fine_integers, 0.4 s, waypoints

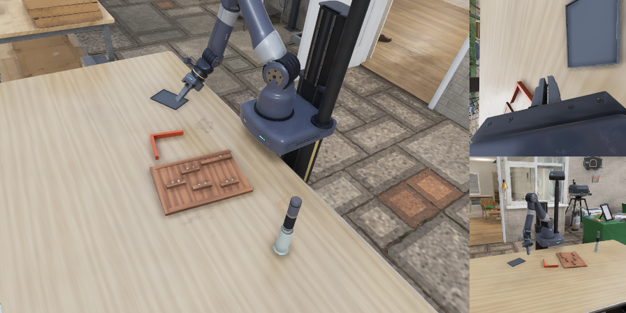R 337 -293 841, 65 -9 -76, -66 -57 -49, 6. Base. Camera 844 817 1641, -44 -59 -68, -84 54 8
33706,-29276,84090,-24025,13084,-9530,581,0,0,0

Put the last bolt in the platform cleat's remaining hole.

34271,-19232,86098,-19415,16451,-6530,0,6,-7,0
